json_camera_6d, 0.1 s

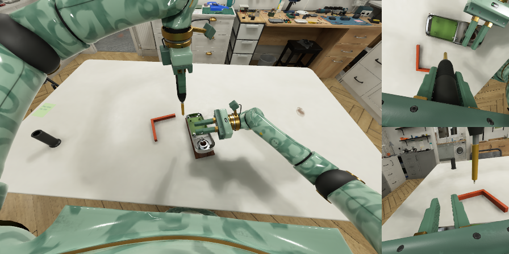R 27 3 497, -99 15 5, -11 -86 49, 22. L -31 -132 402, -1 57 82, 22 80 -55, 30. Base. Camera 1310, 0 -57 -82
{"right": {"position": [0.027, 0.003, 0.497], "rotation": [-0.120, -0.479, -0.869, -0.110, -0.864, 0.491], "gripper": 0.022}, "left": {"position": [-0.031, -0.132, 0.402], "rotation": [0.975, -0.180, 0.132, 0.223, 0.802, -0.554], "gripper": 0.030}, "base": [0.000, 0.000, 0.000]}

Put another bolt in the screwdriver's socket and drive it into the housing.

{"right": {"position": [0.077, 0.020, 0.489], "rotation": [-0.214, -0.379, -0.900, -0.144, -0.899, 0.413], "gripper": 0.022}, "left": {"position": [0.003, -0.156, 0.440], "rotation": [0.975, -0.182, 0.129, 0.223, 0.806, -0.548], "gripper": 0.015}, "base": [0.000, 0.000, 0.000]}
